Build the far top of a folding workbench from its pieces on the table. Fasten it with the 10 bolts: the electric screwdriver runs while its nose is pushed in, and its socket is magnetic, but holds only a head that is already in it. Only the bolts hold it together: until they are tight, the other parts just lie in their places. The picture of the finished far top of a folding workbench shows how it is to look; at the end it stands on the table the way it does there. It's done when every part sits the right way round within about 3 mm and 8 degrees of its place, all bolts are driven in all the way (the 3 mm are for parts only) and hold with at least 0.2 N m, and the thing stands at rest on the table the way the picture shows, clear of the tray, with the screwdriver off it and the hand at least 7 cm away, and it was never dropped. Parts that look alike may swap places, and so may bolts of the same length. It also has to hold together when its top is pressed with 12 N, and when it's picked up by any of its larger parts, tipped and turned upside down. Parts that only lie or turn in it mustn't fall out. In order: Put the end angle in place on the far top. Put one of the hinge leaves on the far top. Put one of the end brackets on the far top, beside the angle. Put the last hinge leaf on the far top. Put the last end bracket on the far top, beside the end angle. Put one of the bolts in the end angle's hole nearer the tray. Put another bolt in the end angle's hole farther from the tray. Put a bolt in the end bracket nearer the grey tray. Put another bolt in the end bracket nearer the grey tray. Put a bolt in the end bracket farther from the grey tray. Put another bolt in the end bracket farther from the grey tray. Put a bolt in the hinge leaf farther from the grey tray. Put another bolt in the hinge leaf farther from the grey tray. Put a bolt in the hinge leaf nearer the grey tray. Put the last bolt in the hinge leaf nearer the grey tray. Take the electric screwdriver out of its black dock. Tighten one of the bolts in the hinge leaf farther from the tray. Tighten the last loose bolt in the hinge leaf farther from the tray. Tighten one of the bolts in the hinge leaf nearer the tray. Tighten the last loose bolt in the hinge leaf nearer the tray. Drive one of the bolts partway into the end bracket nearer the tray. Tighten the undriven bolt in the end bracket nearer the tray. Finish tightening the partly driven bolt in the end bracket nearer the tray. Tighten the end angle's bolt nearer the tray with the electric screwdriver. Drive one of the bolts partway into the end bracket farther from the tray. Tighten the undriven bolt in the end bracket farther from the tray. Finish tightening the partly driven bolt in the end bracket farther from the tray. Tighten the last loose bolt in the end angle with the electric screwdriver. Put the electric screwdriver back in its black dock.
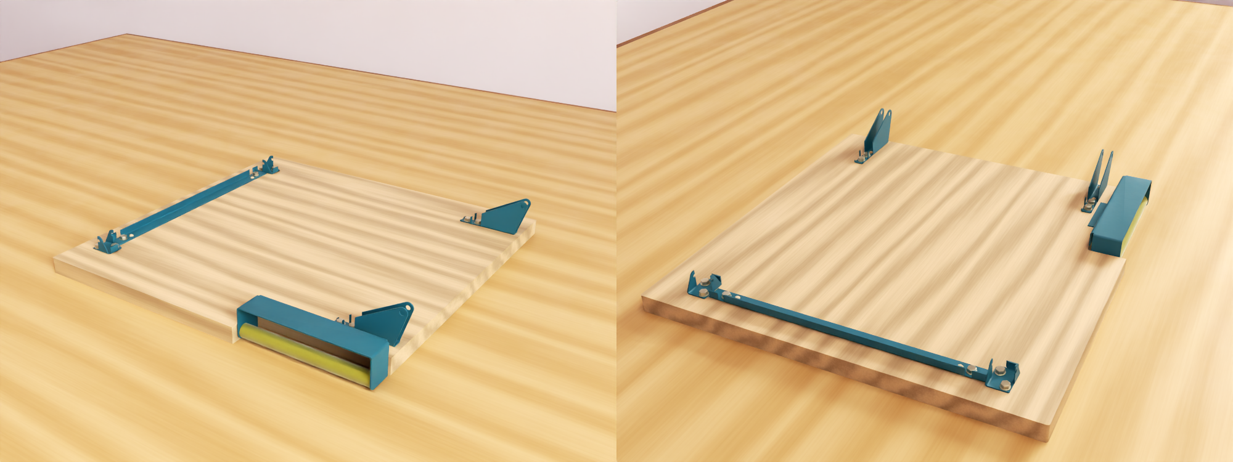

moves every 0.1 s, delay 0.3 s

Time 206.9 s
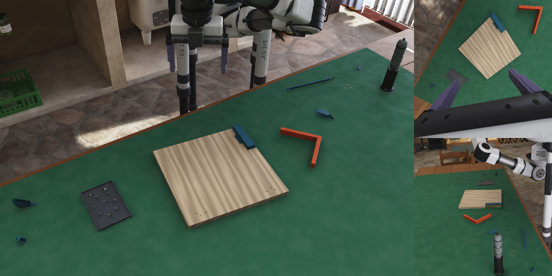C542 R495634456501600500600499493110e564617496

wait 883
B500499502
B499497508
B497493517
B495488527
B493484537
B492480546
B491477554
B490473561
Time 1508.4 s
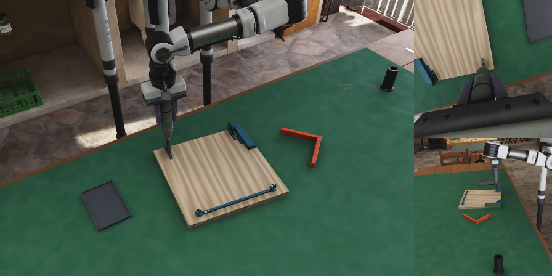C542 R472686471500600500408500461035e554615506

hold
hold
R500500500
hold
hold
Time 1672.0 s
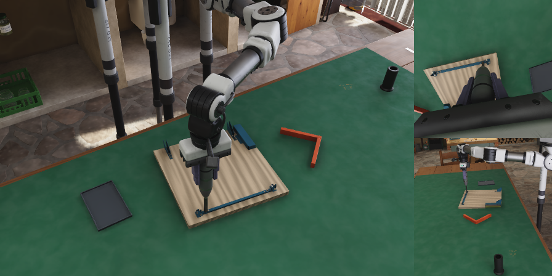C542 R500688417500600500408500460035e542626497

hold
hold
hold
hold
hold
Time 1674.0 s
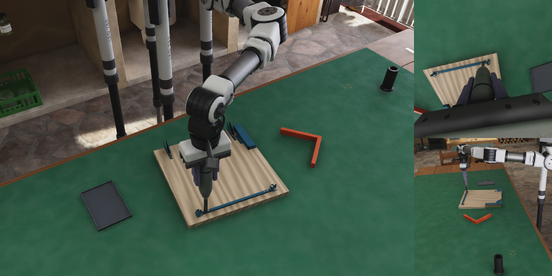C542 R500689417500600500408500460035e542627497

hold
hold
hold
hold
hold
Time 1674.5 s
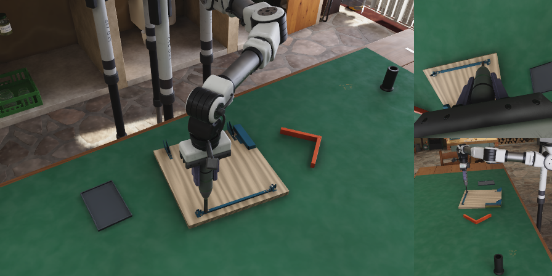C542 R500689417500600500408500460035e542627497

hold
hold
hold
hold
hold
hold
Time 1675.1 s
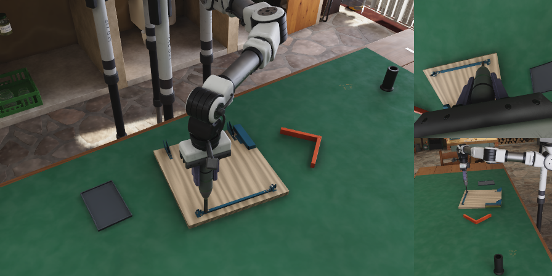C542 R500689417500600500408500460035e542627497

hold
hold
hold
hold
hold
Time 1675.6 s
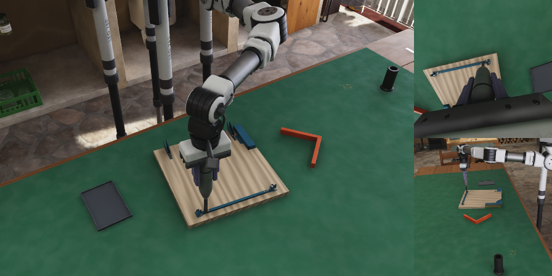C542 R500689417500600500408500460035e542627497

hold
hold
hold
hold
hold
hold
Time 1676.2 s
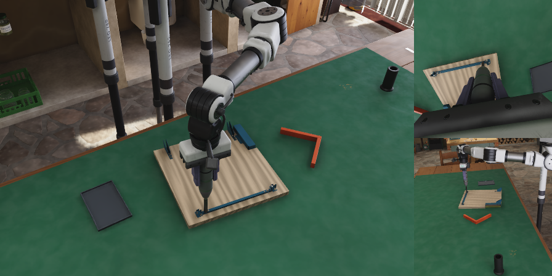C542 R500689417500600500408500460035e542627497

hold
hold
hold
hold
hold
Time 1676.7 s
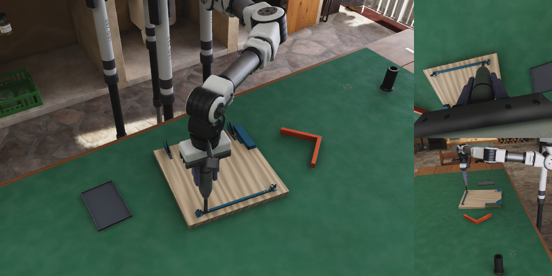C542 R500689417500600500408500460035e542627497

hold
hold
hold
hold
hold
hold
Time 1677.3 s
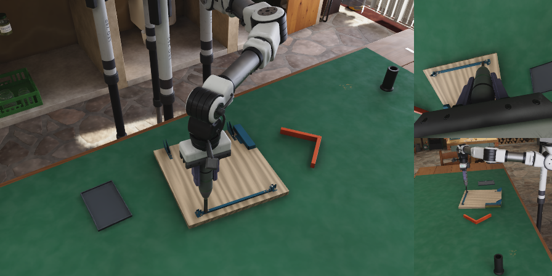C542 R500689417500600500408500460035e542627497

hold
hold
hold
hold
hold
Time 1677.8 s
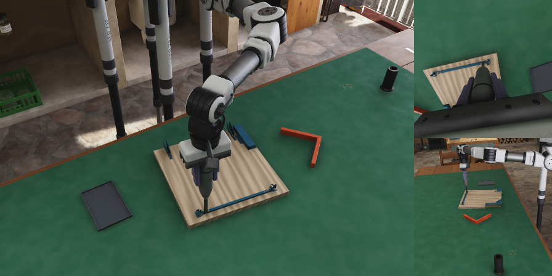C542 R500689417500600500408500460035e542627497

hold
hold
hold
hold
hold
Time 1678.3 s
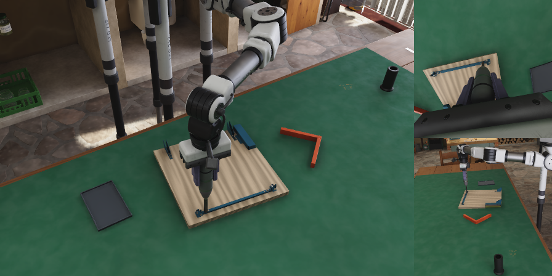C542 R500689417500600500408500460035e542627497

hold
hold
hold
hold
hold
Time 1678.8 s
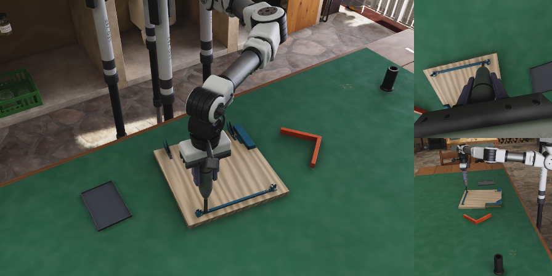C542 R500689417500600500408500460035e542627497

hold
hold
hold
hold
hold
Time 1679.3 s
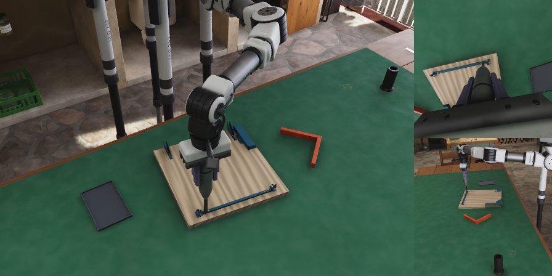C542 R500689417500600500408500460035e542627497

hold
hold
R500504500
R500500500
R500498500
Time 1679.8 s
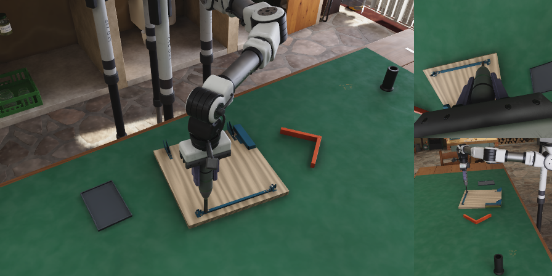C542 R500689417500600500408500460035e542627497

R500498500
R500499500
R500498500
R500497500
hold
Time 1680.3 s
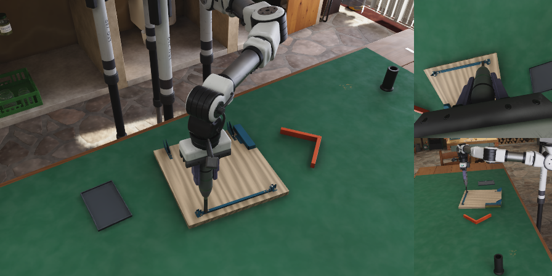C542 R500688417500600500408500460035e542626497

hold
hold
hold
hold
hold
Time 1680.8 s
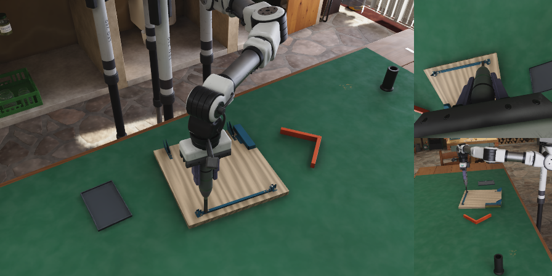C542 R500688417500600500408500461035e542626497

hold
R500498500
hold
hold
hold
hold
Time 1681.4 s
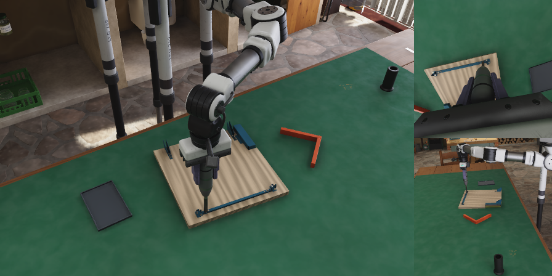C542 R500688417500600500408500461035e542626497

hold
R500498500
R500495500
R500490501
R500486501
R500484501
R500485501
R504485502
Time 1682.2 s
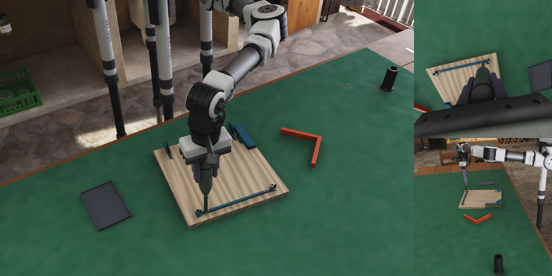C542 R500685417500600500408500461035e542625497

R513484505
R524484510
R536490516
R545495519
R549498521
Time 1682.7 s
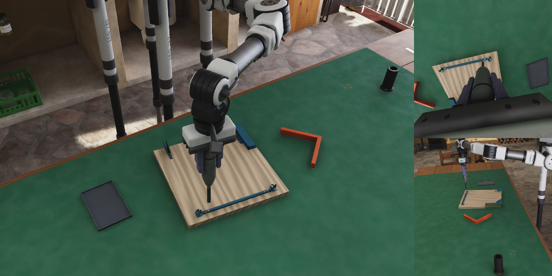C542 R503678419500600500408500461035e543621499

R549499522
R549499522
R549500522
R548500522
R542504520
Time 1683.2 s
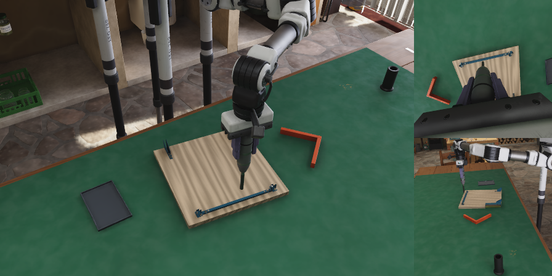C542 R526676429500600500408500461035e562618510

R532509514
R520515509
R509515504
R503511502
R500504500
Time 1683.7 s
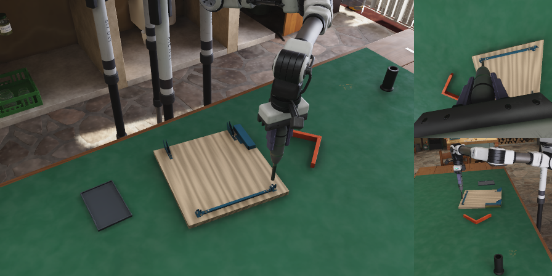C542 R547679438500600500408500460035e576618523

hold
hold
hold
hold
hold
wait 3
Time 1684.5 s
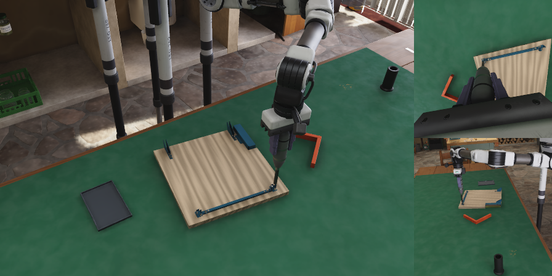C542 R548683438500600500408500461035e577621524

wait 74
R498500497502500498500
R495502493505500495500
R490504487509500492500
R488505484512500489500
R486505481513500488500
R485504481513500487500
R487504484512500489500
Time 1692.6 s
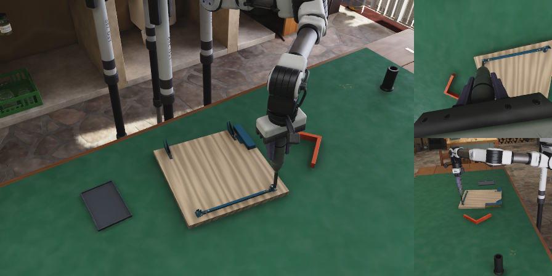C542 R546684435507599509409510461035e571621517

R490505488509500491500
R496505494505500494500
R499504498
R501502501
hold
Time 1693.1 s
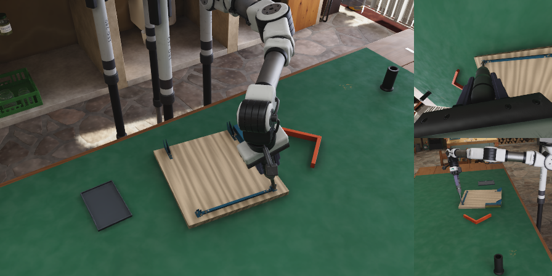C542 R539687427525593529413534465035e546625499

R500499500
R500499500501500500500
hold
hold
hold
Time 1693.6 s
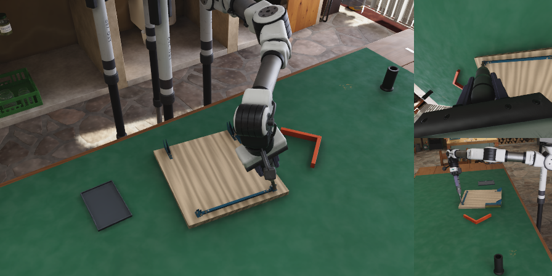C542 R540688427526592529413536466035e544626498

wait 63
R500499500
R501500500
R501501500
hold
hold
hold
hold
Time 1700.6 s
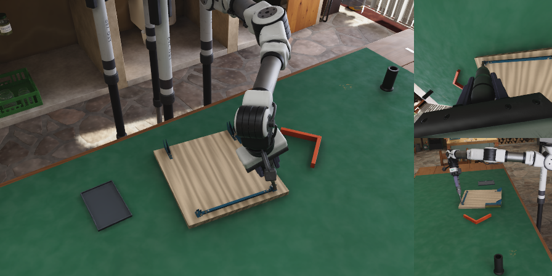C542 R540689427526592530413536466035e543627498

hold
hold
hold
hold
hold
hold
hold
R500499501
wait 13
R500500501
R500501501
R501501501
hold
hold
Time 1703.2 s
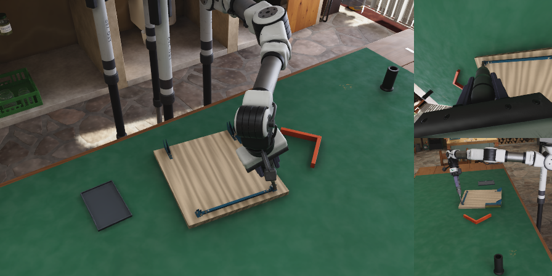C542 R540689427526592530413536466035e544627498

hold
hold
hold
hold
hold
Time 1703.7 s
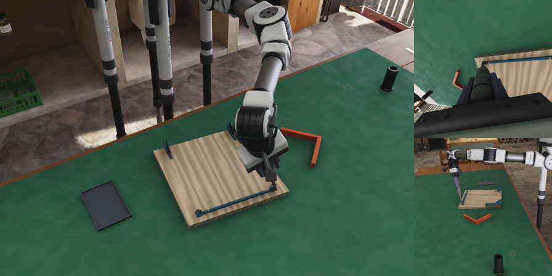C542 R540690428526592530413536466035e544627498

hold
hold
hold
R501499501499500501500
R503497504496500504500
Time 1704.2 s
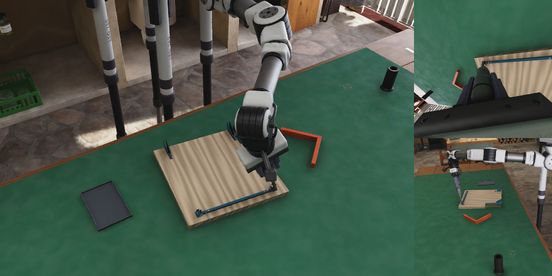C542 R540690428526592530413536466035e544627498

R507496508492500507500
R511495512489500509500
R513495514488500511500
R513496515488500512500
R512497514488500511500
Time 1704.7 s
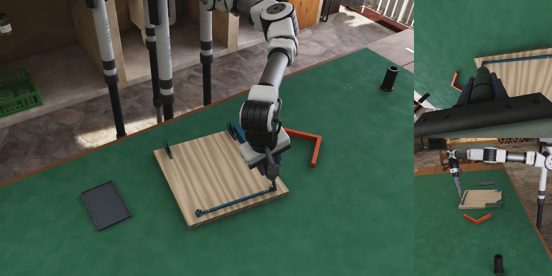C542 R541689429522594525411530464035e551625502

R511497513490500509500
R509498510492500507500
R505498505496500504500
hold
hold
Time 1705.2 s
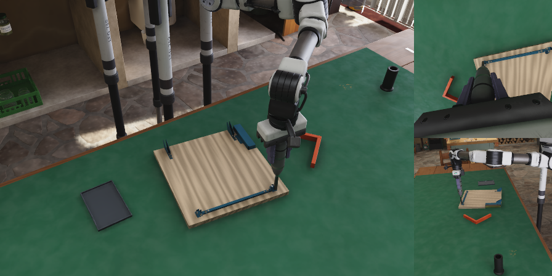C542 R548687436504600504408505461035e574622519

hold
hold
hold
hold
hold
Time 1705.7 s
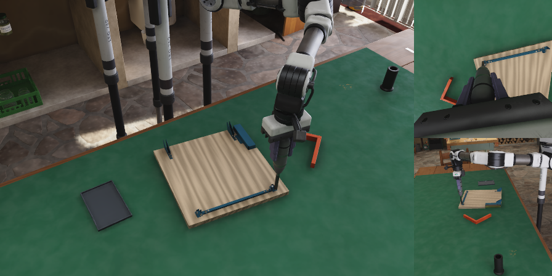C542 R549687437500600500408500461035e577622523

hold
hold
hold
R500500500
hold
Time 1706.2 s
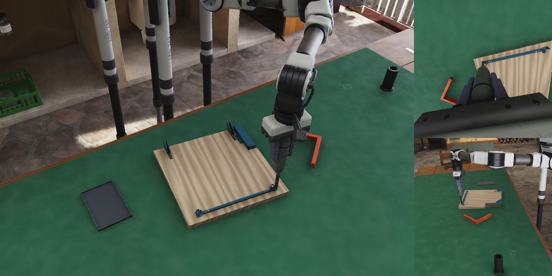C542 R549687437500600500408500461035e577622523

hold
hold
hold
hold
hold
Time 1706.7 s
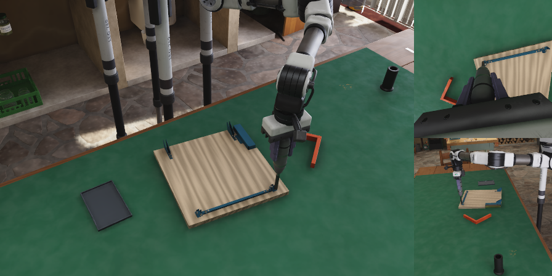C542 R549687437500600500408500461035e577622523

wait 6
R500501500
R500503500
R500504500
R500505500
hold
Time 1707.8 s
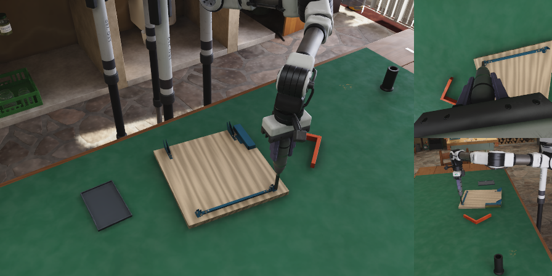C542 R549687437500600500408500461035e577622523

hold
R500502500
R500500500
R500499500
hold
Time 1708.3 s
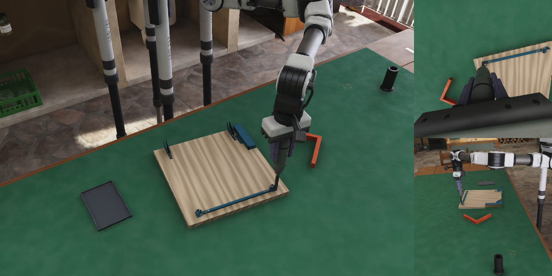C542 R549688437500600500408500461035e577623523

hold
hold
hold
hold
hold
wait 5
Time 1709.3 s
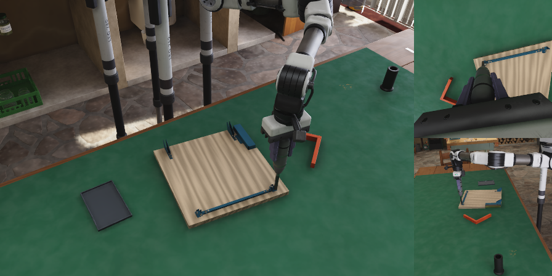C542 R549687437500600500408500461035e577623523

R500503500
R500505500
R500506500
R501507500
R501507500
R501508500
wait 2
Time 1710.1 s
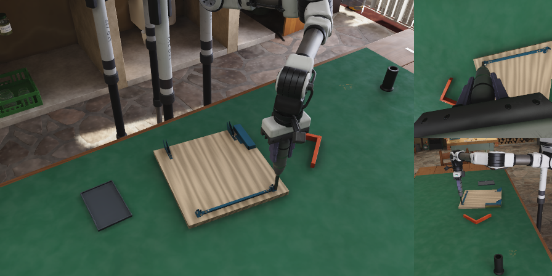C542 R549688437500600500408500461035e577623523

hold
hold
hold
R500506500
R500502501
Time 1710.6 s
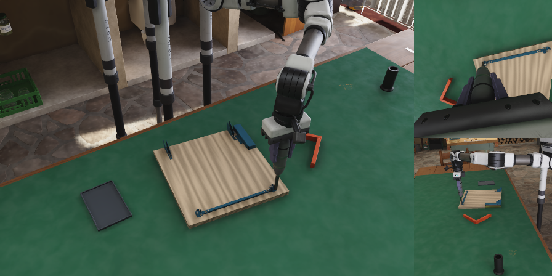C542 R549689437500600500408500461035e577623523

R500497501
R501496501
R501497500
hold
hold
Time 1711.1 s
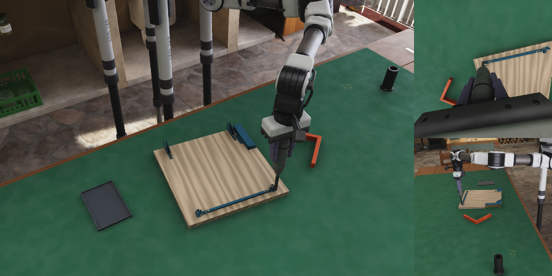C542 R549688437500600500408500461035e577623523

hold
hold
hold
R500497501
hold
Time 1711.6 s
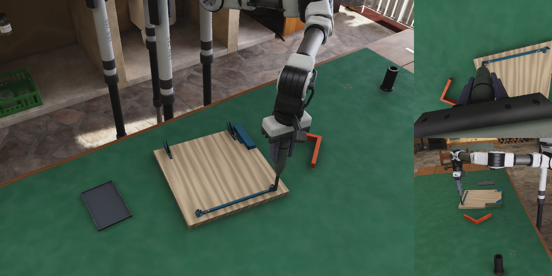C542 R549688437500600500408500461035e577623523

R500496500
hold
hold
hold
hold
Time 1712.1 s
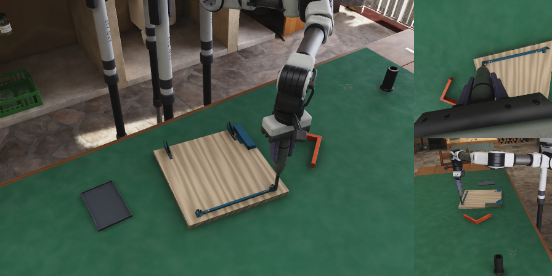C542 R549687437500600500408500461035e577622523

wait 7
R500497500
R500494501
R500490502
R499489503
R498491503
R498495503
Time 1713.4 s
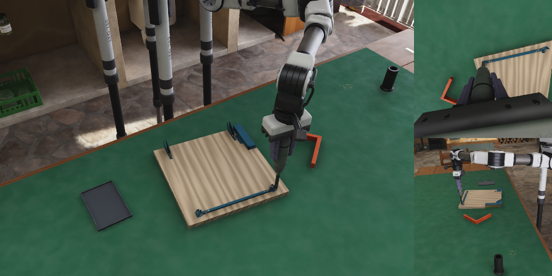C542 R549686437500600500408500461035e577622523

R499497502
R500498501
hold
hold
hold
